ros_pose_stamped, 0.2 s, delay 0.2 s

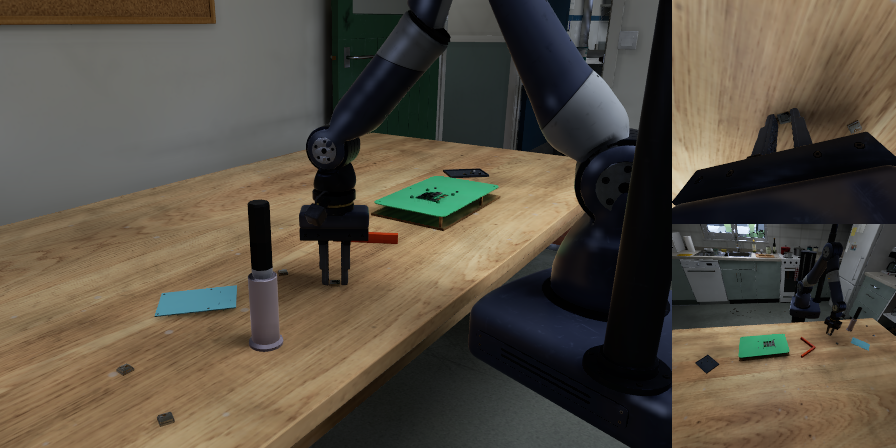R 406 223 16, 0 0 -100, 60 80 0, 21. Base. Camera -328 726 417, 78 -54 -33, -57 -82 -1
pose: {position: {x: 0.4061, y: 0.2226, z: 0.0161}, orientation: {x: 0.316, y: 0.949, z: -0.001, w: 0.002}}
gripper: {position: 0.0212}
base: {forward: 0.0000, left: 0.0000, turn_left: 0.000}

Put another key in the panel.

pose: {position: {x: 0.4060, y: 0.2226, z: 0.0155}, orientation: {x: 0.320, y: 0.948, z: -0.002, w: 0.002}}
gripper: {position: 0.0194}
